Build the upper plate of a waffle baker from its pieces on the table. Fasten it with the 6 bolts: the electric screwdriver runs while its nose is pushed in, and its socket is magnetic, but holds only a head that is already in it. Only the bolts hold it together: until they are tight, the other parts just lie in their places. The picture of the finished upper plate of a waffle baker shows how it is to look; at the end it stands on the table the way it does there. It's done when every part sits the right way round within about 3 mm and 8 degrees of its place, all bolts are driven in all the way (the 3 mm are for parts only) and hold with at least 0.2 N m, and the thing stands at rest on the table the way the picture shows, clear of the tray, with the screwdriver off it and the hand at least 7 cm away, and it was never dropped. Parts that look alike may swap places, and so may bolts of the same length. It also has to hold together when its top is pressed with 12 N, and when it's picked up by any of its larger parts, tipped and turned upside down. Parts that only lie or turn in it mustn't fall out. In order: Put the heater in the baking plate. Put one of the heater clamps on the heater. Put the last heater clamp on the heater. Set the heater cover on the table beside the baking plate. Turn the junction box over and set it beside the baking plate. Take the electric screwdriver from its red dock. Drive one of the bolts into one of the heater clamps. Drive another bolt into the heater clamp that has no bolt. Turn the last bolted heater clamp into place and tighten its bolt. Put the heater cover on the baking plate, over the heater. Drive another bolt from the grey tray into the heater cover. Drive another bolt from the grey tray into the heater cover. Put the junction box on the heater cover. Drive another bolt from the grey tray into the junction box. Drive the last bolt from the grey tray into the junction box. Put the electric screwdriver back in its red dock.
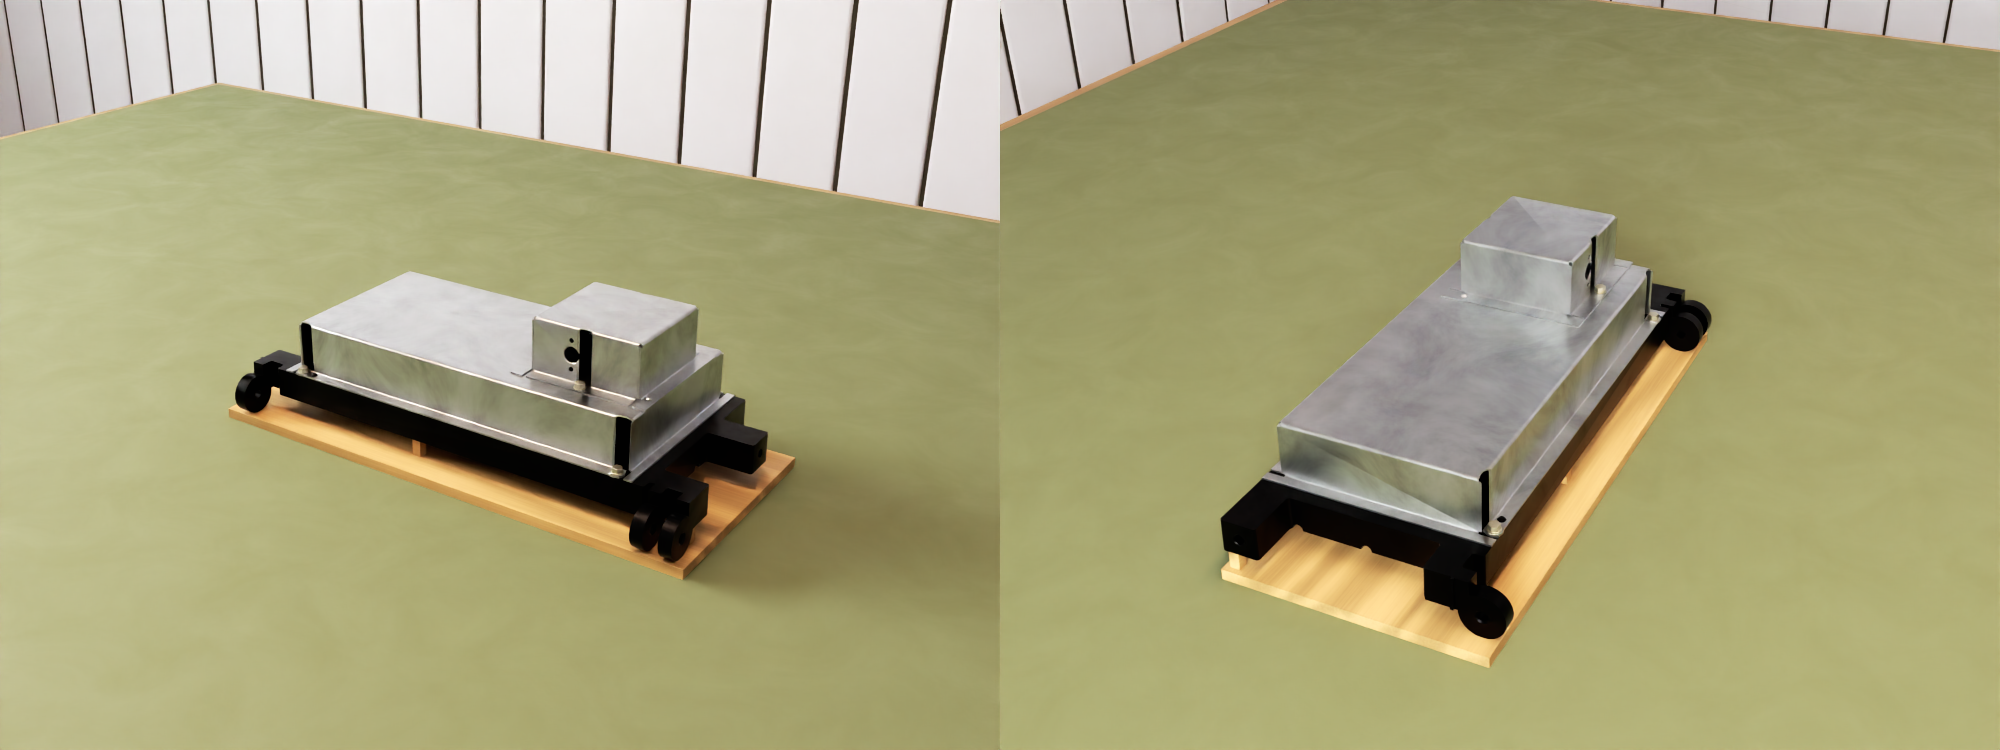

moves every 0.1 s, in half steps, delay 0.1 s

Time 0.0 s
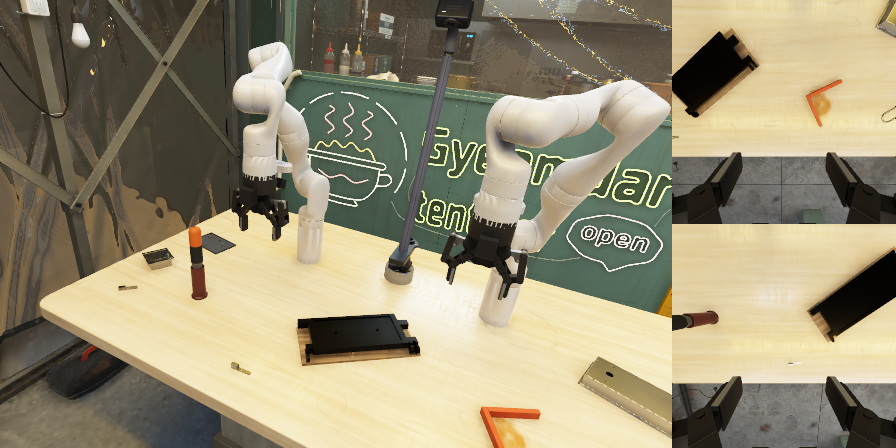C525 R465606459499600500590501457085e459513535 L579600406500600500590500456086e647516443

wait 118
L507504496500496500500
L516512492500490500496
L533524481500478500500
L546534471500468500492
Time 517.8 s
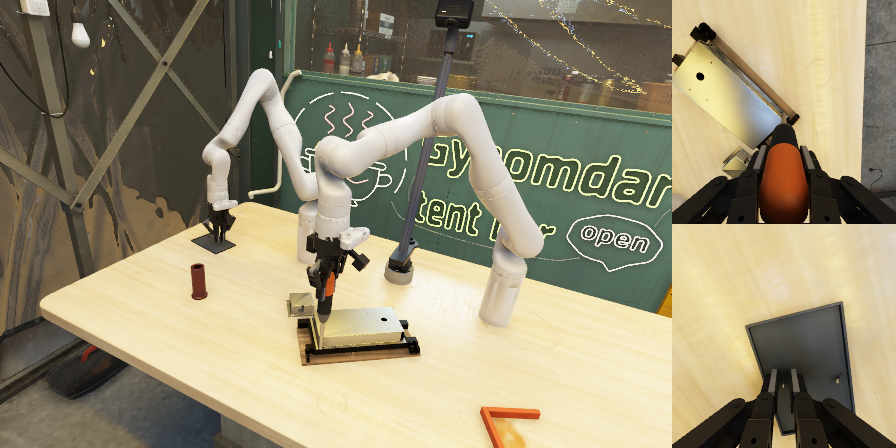C525 R406677582500600501424501435012e440538620 L509629436499600500444499417035e573530478

L504522503
hold
hold
hold
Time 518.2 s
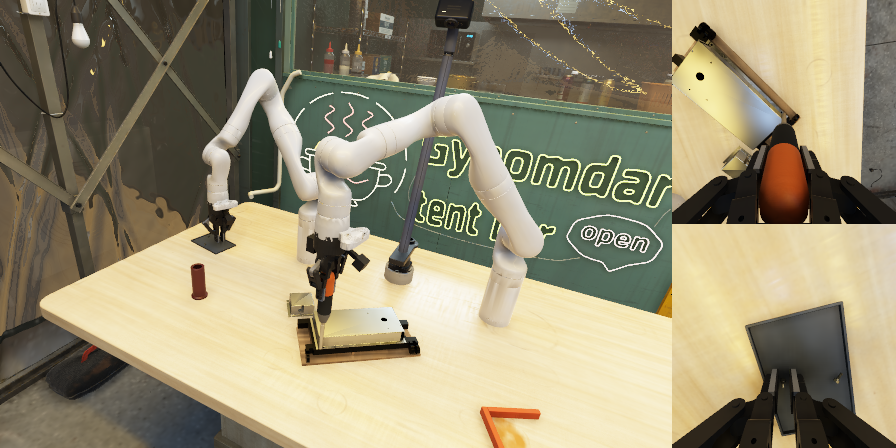C525 R406677582500600501424501435012e440538620 L509629436499600500444499417035e573530478

hold
hold
hold
hold
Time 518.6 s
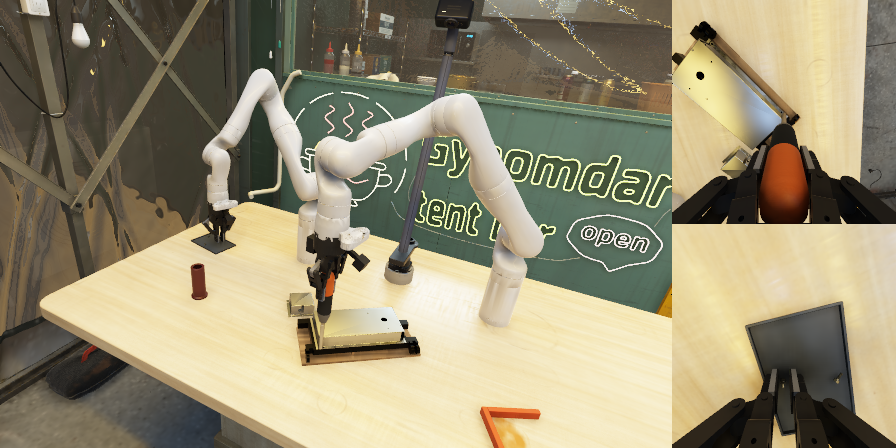C525 R406677582500600501424501435012e440538620 L509629436499600500445499417035e573530478

hold
hold
L504520503
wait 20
Le503500480
hold
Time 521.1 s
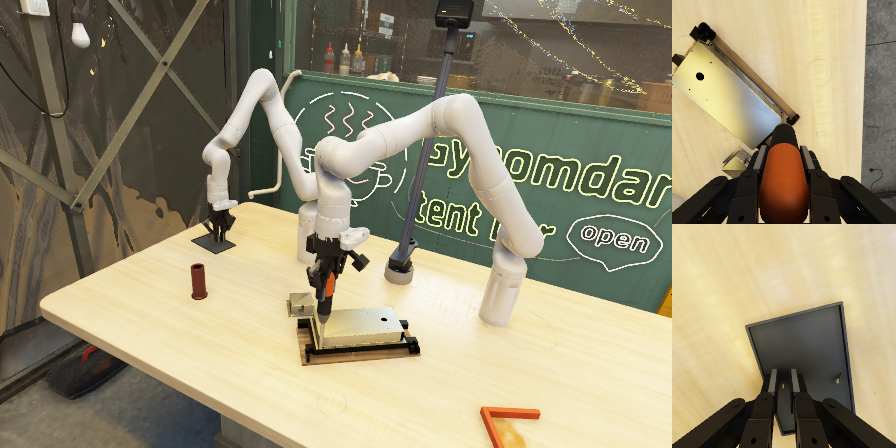C525 R406677582500600501424501435012e440538620 L509629436499600500444499417035e573530478

hold
hold
hold
hold
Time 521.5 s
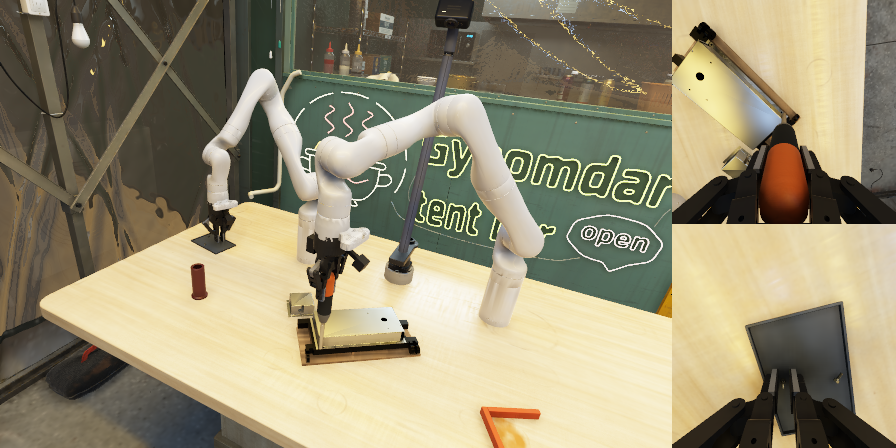C525 R406677582500600501424501435012e440538620 L509629436499600500444499417035e574530475

hold
R500500500500500500494
R500500500500500500494
R500500500500500500494
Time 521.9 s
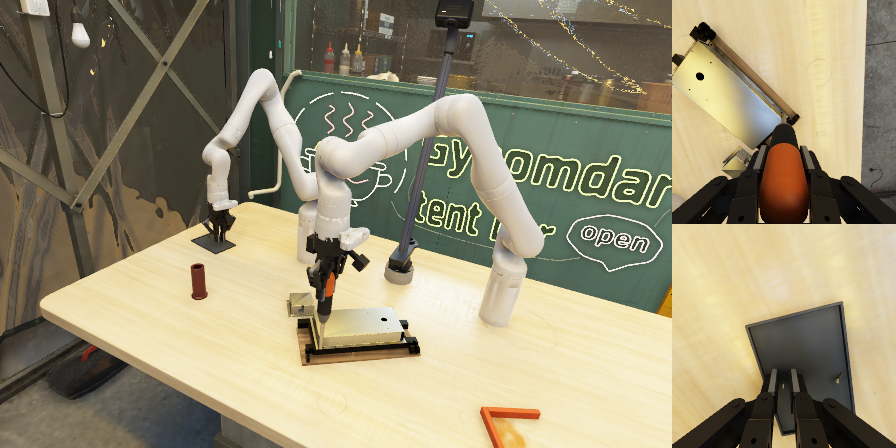C525 R406677582500600501424501435012e440538620 L509629436499600500444499417035e574530475

R500500500500500500493
hold
hold
hold
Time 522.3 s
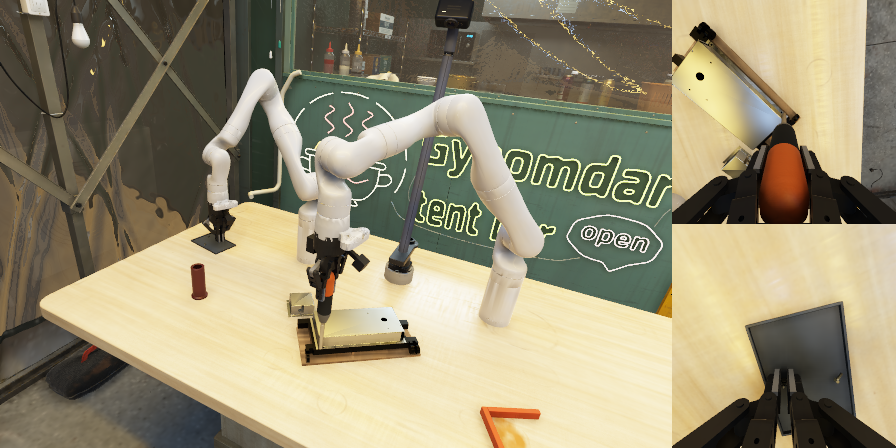C525 R406677582500600501424501435006e440538620 L509629436499600500444499417035e574530475

hold
L504518503
L504514503
L503510501
L503502501
L503490501
L504476500
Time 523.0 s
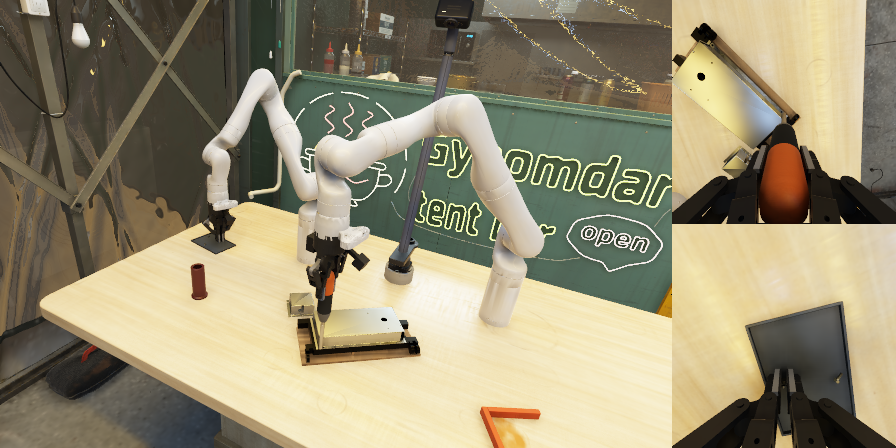C525 R406677582500600501424501435006e440538620 L509628436499600500444500417035e574530475

L504462498
L502448495
L499458494
L499468494
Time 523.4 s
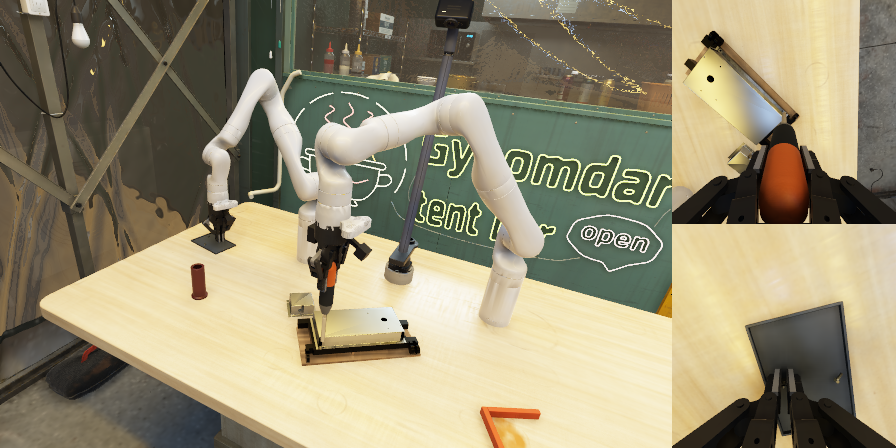C525 R406677582500600501424501435006e440538620 L509622436500600500444500417035e575529475

L500478496
L499488498
hold
hold
